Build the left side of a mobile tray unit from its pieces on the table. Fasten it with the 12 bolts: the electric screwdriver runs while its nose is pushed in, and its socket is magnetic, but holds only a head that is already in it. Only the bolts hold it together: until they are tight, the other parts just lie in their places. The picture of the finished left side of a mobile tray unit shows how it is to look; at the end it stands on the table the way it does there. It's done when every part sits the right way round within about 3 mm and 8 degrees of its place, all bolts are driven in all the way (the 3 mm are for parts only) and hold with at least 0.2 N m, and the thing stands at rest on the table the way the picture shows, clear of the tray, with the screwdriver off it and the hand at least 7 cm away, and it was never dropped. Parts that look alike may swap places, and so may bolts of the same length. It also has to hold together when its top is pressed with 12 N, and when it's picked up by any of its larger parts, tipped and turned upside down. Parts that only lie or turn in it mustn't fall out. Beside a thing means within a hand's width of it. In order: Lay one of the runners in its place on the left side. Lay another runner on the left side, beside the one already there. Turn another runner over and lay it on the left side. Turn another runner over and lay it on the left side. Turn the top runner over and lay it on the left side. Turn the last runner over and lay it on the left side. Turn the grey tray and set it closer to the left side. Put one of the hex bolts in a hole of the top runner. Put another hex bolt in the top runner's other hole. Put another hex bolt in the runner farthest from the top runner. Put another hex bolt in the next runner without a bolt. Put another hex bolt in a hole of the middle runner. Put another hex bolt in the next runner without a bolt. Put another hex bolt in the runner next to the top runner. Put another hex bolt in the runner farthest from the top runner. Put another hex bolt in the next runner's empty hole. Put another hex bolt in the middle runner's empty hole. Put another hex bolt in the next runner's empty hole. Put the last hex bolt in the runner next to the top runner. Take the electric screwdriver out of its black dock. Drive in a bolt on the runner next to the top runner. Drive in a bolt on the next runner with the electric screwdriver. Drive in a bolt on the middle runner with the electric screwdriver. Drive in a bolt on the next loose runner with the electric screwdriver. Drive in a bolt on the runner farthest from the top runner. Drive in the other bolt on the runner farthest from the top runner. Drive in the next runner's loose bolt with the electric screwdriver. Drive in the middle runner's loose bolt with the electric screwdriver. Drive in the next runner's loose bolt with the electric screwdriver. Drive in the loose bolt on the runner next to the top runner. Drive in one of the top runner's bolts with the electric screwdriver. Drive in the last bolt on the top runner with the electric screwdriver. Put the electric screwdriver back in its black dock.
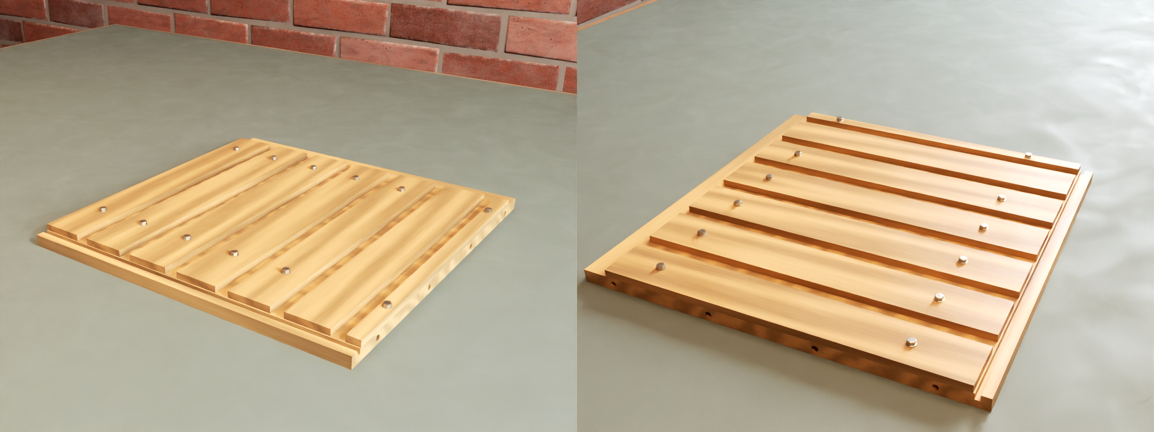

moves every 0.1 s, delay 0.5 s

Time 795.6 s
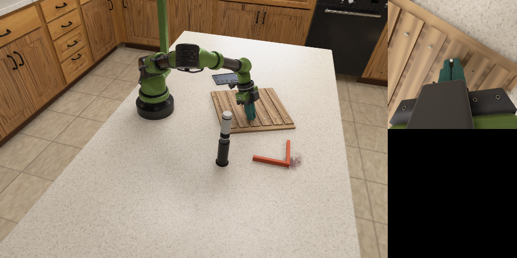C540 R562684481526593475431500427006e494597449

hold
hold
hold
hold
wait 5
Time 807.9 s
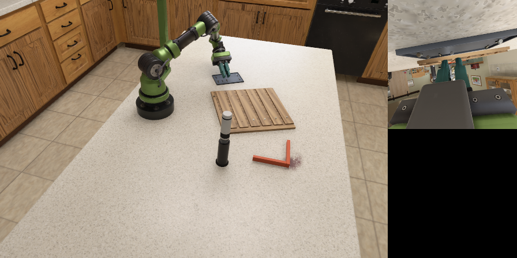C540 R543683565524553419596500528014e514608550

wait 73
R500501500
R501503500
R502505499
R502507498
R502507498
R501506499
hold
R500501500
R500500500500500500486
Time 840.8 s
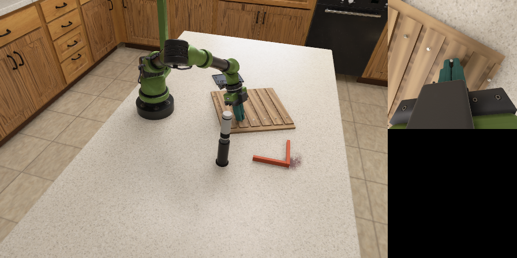C540 R550684479526593475428501430014e486593447

R502485519507501504500
R504485530511501507500
R505487541515501510500e517512501
R505489550519502512500
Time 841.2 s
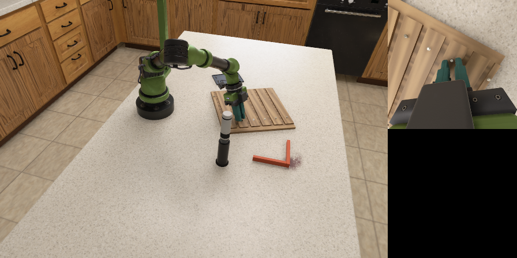C540 R550683480525593475428501430014e485593447

R505492555522503513500
R505495558523504513500e530529502
R505497559523504513500
R506499559523505512500e531538505
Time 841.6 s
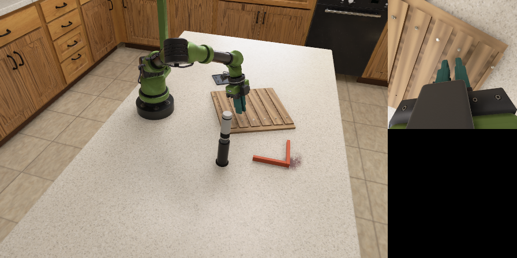C540 R551677489518597486427503432014e489594448

R507500559523506512500
R508501560524506512500
R509502560524506511500e526546512
R510504558523506511500
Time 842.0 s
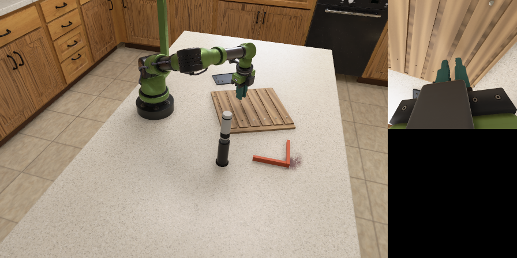C540 R553674513499599517422510438014e501605450

R510507554523507511500e519551516
R509510549521507510500
R507512543518506508500
R506513533513505505500e506537514
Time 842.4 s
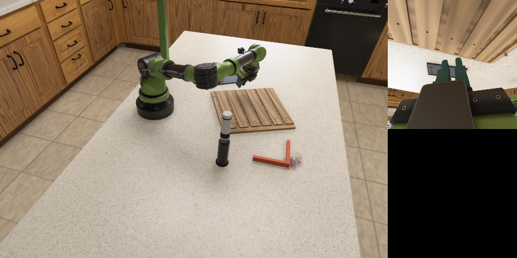C540 R556674539484585549416514448014e514623454

R504513521509504503500
R502511510
R501508503
hold
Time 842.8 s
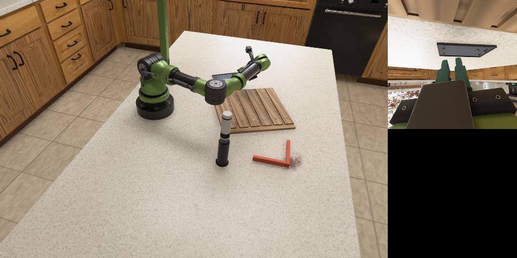C540 R559677561477562575409514460014e521642462

R500501500500500500500
hold
hold
hold
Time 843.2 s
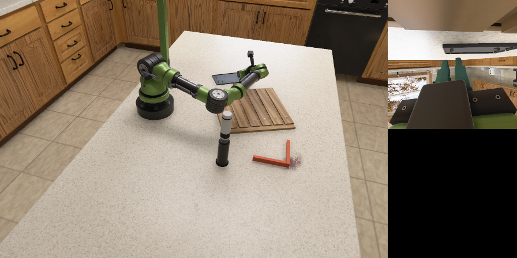C540 R560682569478553582407514466014e521650464

hold
hold
hold
hold
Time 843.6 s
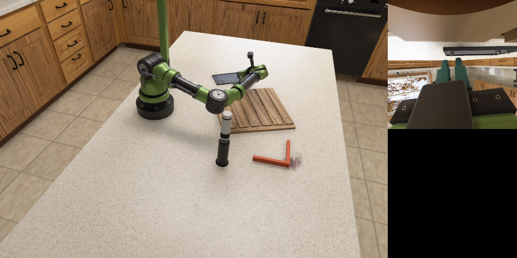C540 R560682569478553582407514466014e521650464

hold
hold
hold
hold
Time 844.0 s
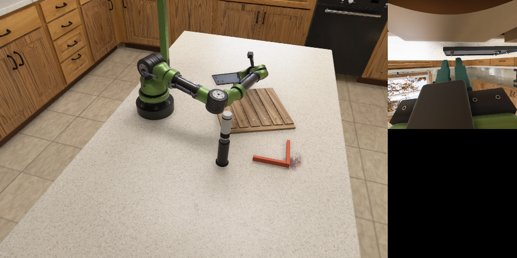C540 R560682569478553582407514466014e521650464

hold
hold
hold
hold
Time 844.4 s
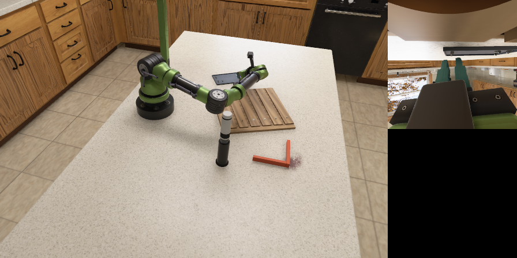C540 R560682569478553582407514466014e521650464

hold
hold
hold
hold
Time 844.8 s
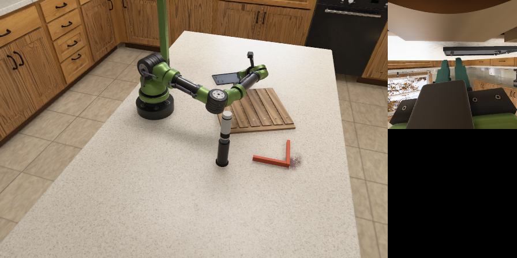C540 R560682569478553582407514466014e521650464

hold
hold
hold
hold
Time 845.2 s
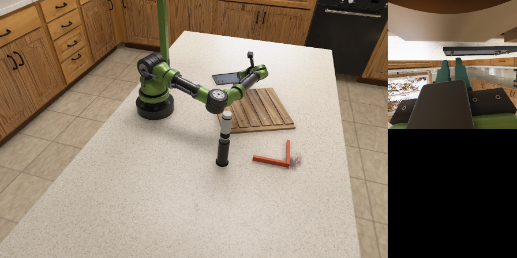C540 R560682569478553582407514466014e521650464

hold
hold
hold
hold
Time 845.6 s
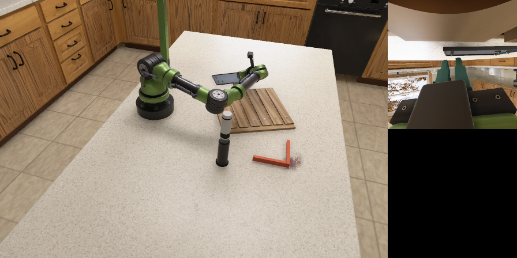C540 R560682569478553582407514466014e521650464

hold
hold
hold
hold
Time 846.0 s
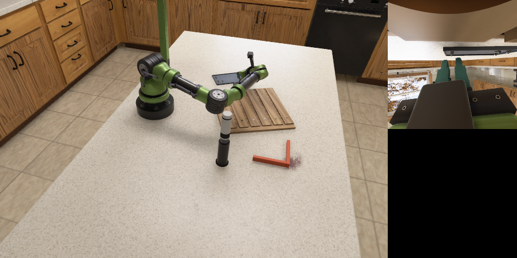C540 R560682569478553582407514466014e521650464

hold
hold
hold
hold
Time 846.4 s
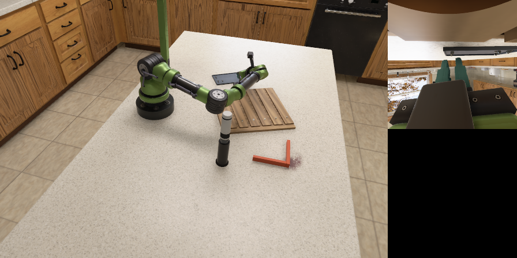C540 R560682569478553582407514466014e521650464

hold
hold
hold
hold
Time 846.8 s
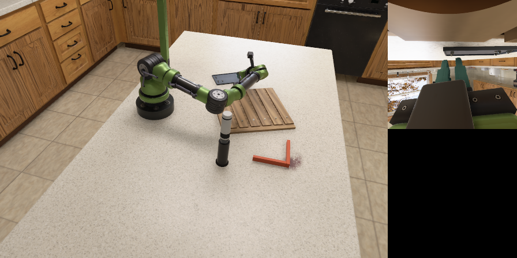C540 R560682569478553582407514466014e521650464

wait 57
R500502500500501500500
R499504501
R498507502500501500500
R498507502500502500500
R499505501
R500503500
R500502500
R500501500
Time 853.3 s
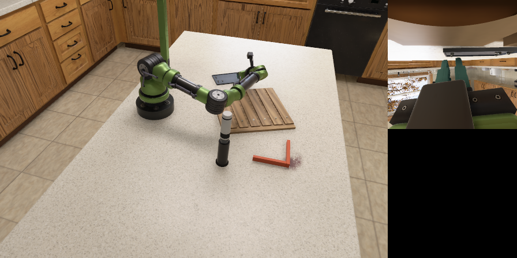C540 R560684570478553582407514467014e521651464

hold
R500500500500500500486
hold
hold
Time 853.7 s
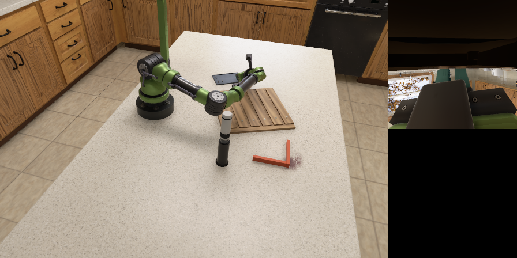C540 R560686570480553582406514468014e520652464

hold
hold
hold
hold
hold
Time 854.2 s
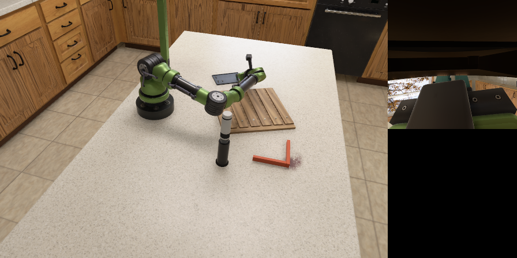C540 R560686570480553582406514468006e520652464

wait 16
R500498500
R500495500
R501490499499499500500
R503486497497499499500
R507484493493498497500
R510485489489496494500
R514488485484495492500e509463510
